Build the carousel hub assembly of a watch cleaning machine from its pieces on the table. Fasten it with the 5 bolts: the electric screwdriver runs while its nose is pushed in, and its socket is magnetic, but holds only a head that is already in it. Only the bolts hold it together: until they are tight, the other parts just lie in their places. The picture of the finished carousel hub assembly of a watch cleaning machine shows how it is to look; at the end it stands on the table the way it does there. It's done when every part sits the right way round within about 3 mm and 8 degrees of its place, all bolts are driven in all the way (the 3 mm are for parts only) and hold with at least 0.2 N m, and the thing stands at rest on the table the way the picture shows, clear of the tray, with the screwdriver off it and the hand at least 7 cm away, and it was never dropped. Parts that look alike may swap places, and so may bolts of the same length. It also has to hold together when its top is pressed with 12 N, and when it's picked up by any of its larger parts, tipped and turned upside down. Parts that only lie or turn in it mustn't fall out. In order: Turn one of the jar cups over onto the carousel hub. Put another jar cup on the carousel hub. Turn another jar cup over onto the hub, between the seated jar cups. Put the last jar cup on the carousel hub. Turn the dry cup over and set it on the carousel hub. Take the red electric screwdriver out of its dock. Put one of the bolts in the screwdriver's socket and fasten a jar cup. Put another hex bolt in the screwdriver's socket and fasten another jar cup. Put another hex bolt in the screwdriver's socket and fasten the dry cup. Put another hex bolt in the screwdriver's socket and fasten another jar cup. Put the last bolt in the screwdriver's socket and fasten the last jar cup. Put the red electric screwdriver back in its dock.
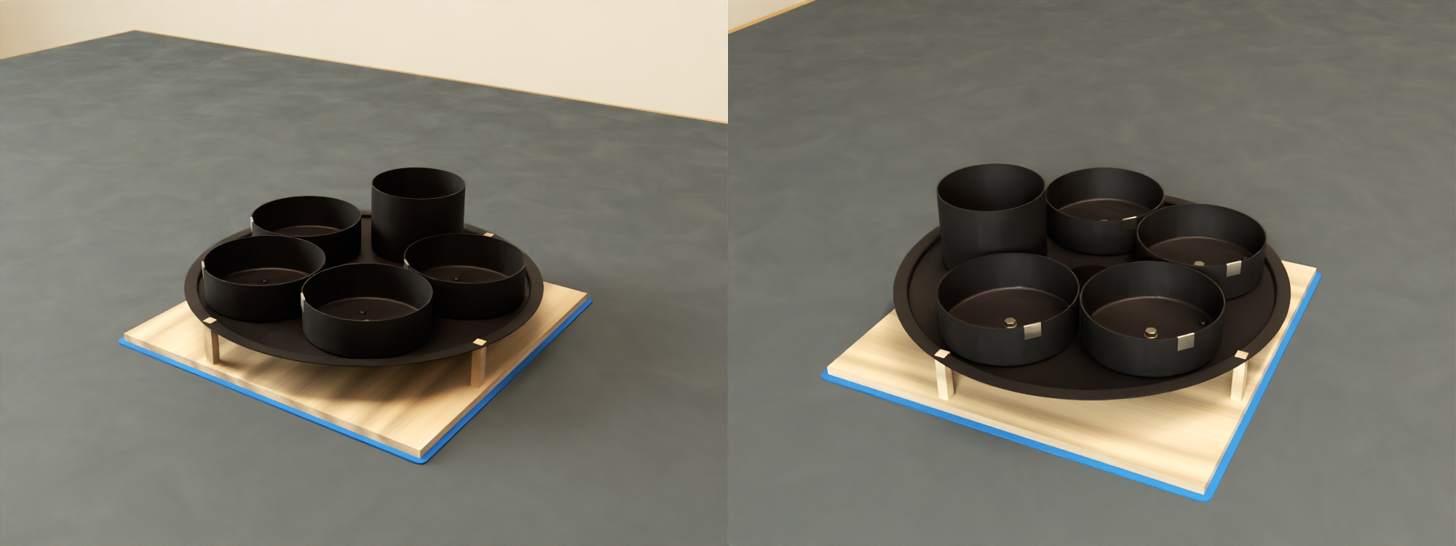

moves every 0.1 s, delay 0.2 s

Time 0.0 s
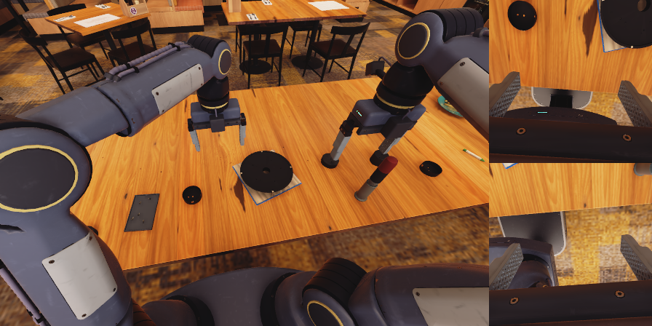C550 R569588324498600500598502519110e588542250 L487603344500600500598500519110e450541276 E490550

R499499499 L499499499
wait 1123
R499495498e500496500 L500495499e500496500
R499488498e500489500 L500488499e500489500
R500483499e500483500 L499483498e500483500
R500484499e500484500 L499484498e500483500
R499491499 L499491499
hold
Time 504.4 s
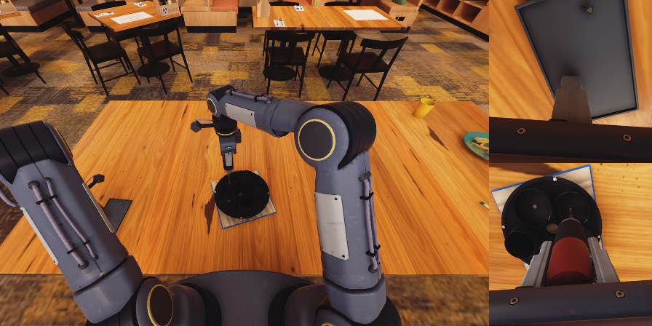C550 R489637362499600500481500598037e538555304 L370683325501600500589499455000e415565302 E500550

hold
hold
hold
hold
hold
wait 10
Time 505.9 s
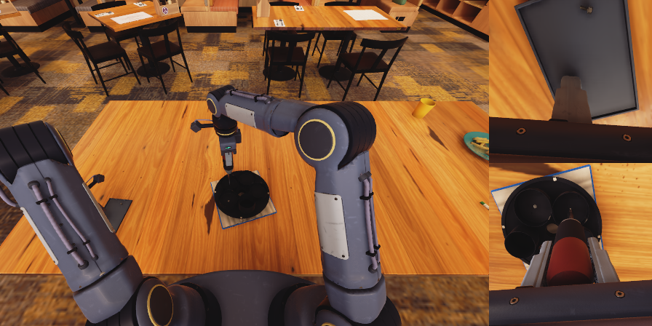C550 R489637362499600500481500598037e538555304 L370683325501600500589499455000e415565302 E500550

hold
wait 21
R500498499 L502502498
R500497499 L502499498500500500514
R500496499 L502496499500497500510
R499496499 L501491499500493500500
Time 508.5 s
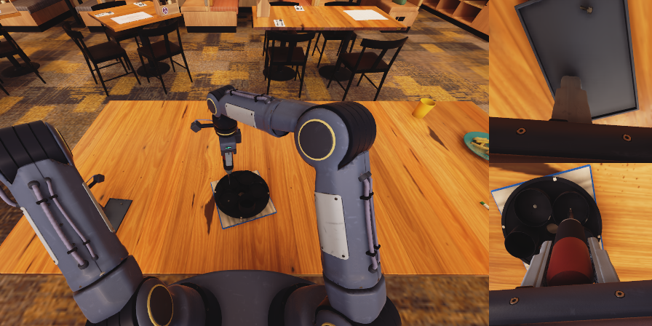C550 R489637361500600499481500598037e538555304 L370683325501600500589499455000e415565301 E500550

L500488501501486500500e508497503
L499489502501479500500
L499493502500478500500
L499495501500483500500
L500497500500490500500
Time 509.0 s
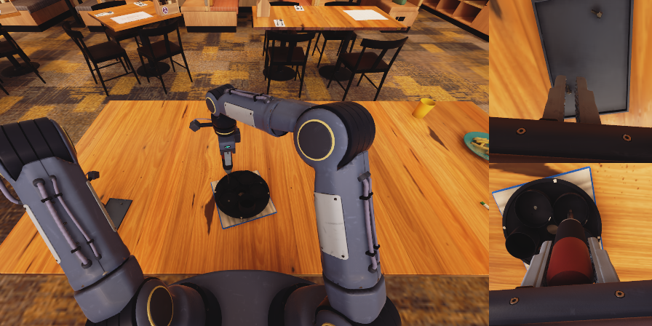C550 R489636361499600499481500598037e538555304 L370679326501600501597500478010e419563303 E500550

R501499499
R501500499
R501501499
hold
hold
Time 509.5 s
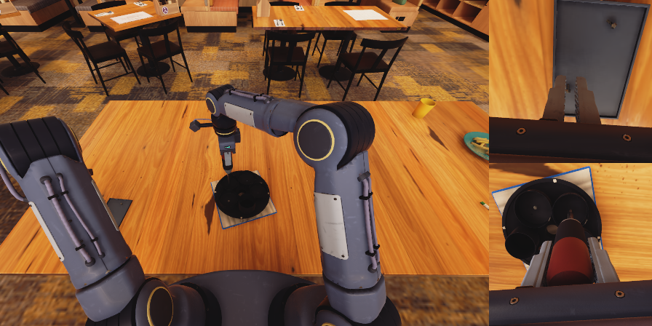C550 R489637361499600499481501598037e538555304 L370679326501600501600499490010e419564303 E500550

hold
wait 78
L501499498
R502500498 L501502498500501500500
R502502498 L501505497
R502503499 L501508496500502500500
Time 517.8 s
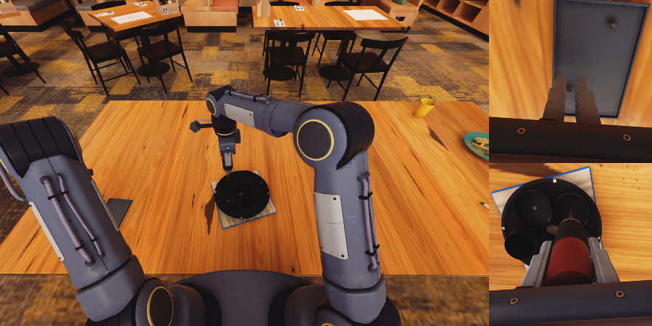C550 R489638361499600499481500598037e538555304 L370680326501600501599499489010e419564303 E500550

R501503499 L501509495500502500500
L501509496500502500500
L501506499
R502502498 L500503499
L500501499500500500490
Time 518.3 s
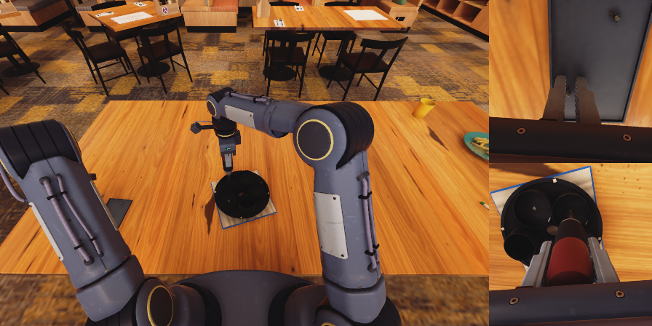C550 R489638362500600500482500598037e538555305 L370684324501600501599499486010e417566304 E500550

R502502498
R502503499
R501503499
R500502499
R500502498
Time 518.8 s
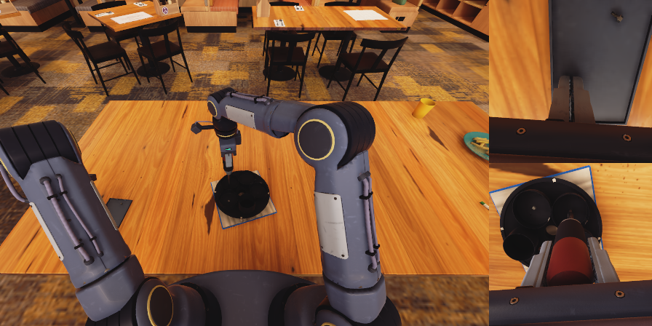C550 R489639362499600500482500598037e538555305 L370684325501600501599499486002e417566304 E500550

R501502497
hold
R502503498
hold
hold
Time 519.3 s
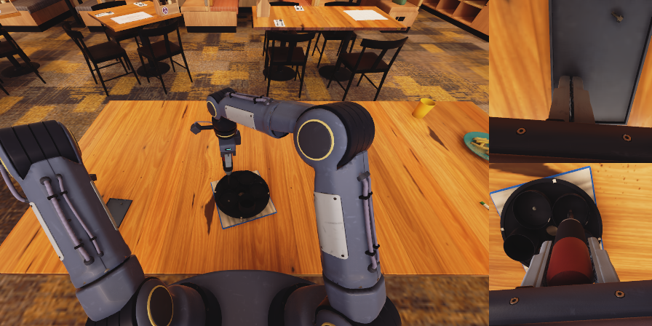C550 R489639362499600500482500598037e538555305 L370684325501600501599499486002e417566304 E500550

hold
R502503498
hold
R501503498
hold
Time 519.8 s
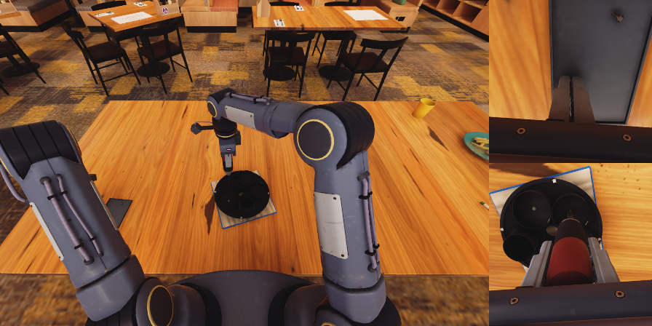C550 R489639362499600500482500598037e538555305 L370684325501600501599499486002e417566304 E500550

hold
hold
R501503498
hold
hold
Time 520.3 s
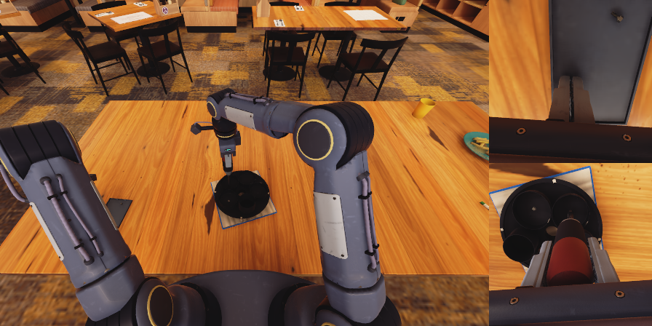C550 R489639361499600500482500598037e538555305 L370684325501600501599499486002e417566304 E500550

hold
hold
hold
hold
hold
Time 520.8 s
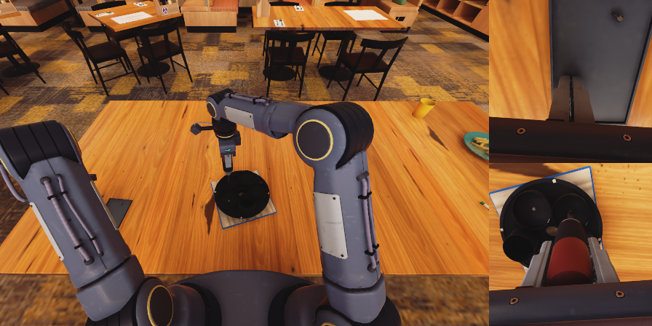C550 R489639361499600500482500598037e538555305 L370684324501600501599499486002e417566304 E500550

hold
hold
hold
hold
hold
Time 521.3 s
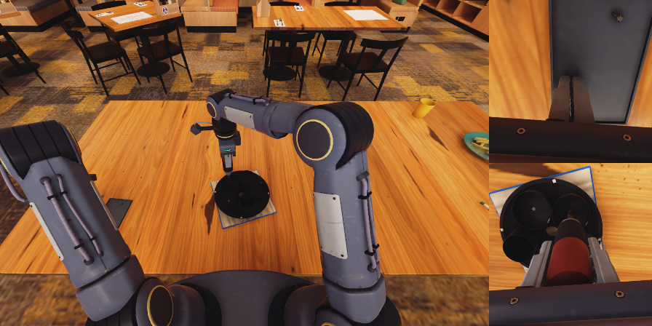C550 R489639361499600500482500598037e538555305 L370684324501600501599499486002e417566304 E500550

hold
hold
hold
hold
hold
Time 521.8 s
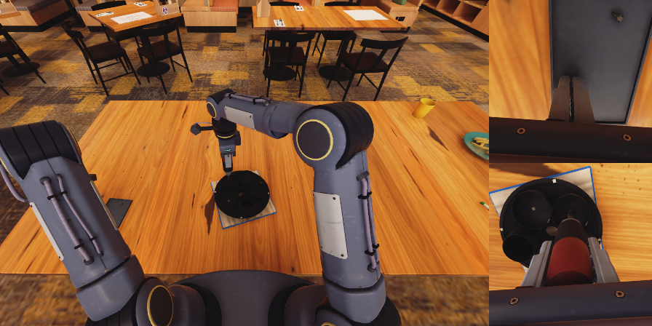C550 R489639361499600500482500598037e538555305 L370684324501600501599499486002e417566304 E500550

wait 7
R502501498
R501498498
R501497498
R501498498
R501499498
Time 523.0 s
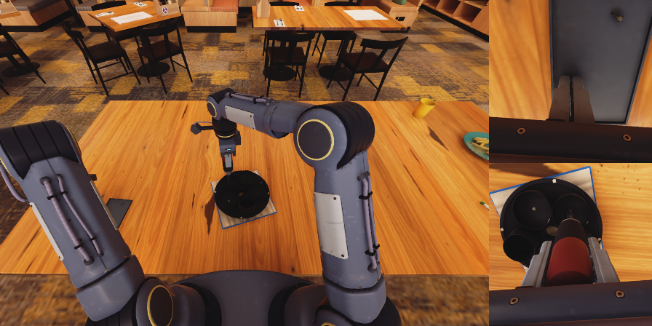C550 R489639361499600500482500598037e538555304 L370684324501600500599499486002e417566304 E500550

R501500498
R501502499
R501504499
R501504499
hold
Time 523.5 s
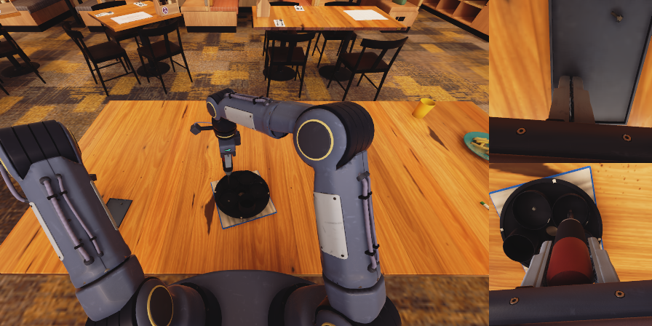C550 R489639361499600500481500598037e538555305 L370684324501600501599499486002e417566304 E500550

hold
hold
hold
hold
hold
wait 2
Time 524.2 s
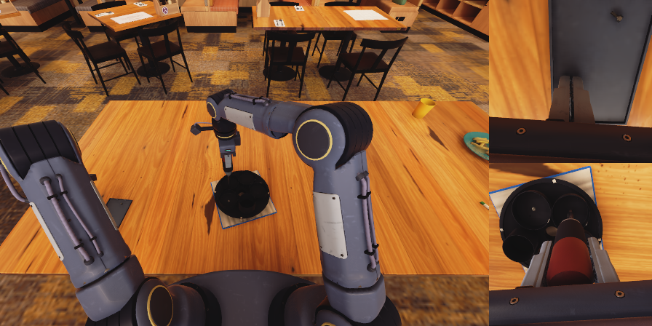C550 R489640362499600500481500598037e538556305 L370684324501600501599499486002e417566304 E500550

hold
hold
hold
hold
hold
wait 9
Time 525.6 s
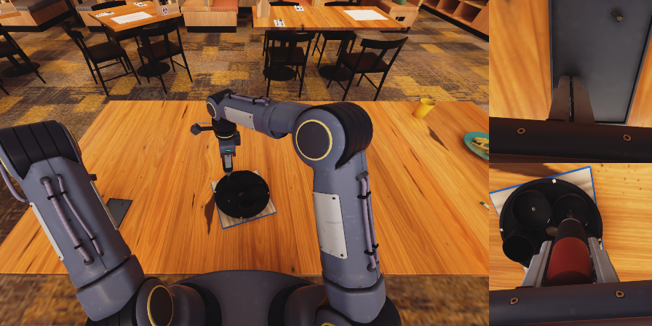C550 R489640362499600500481500598037e538556305 L370684324501600500599499486002e417566304 E500550

hold
hold
hold
hold
hold
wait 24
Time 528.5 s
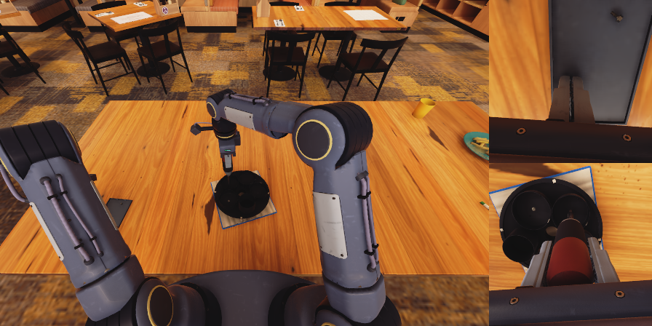C550 R489640362499600500481500598037e538556305 L370684324501600500599499486002e417566304 E500550

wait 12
L502499499
L502496499
L501492499
L500489499
L501486499
L504484499499498501500
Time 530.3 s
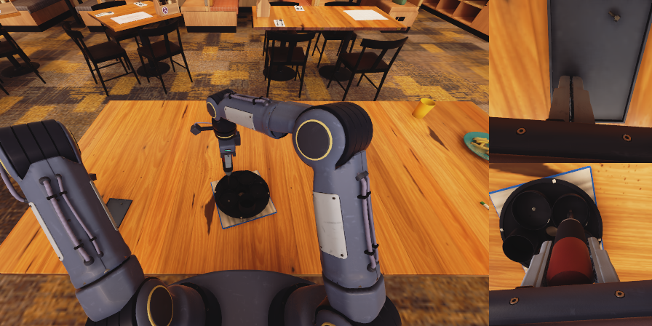C550 R489640361499600500481500598037e538556305 L370682324501600500599499486002e417565303 E500550

L509484499496495500500
L515485499493490500500
L522486499490485500500
L531488499486481499500e533505520
L539490499483477497500
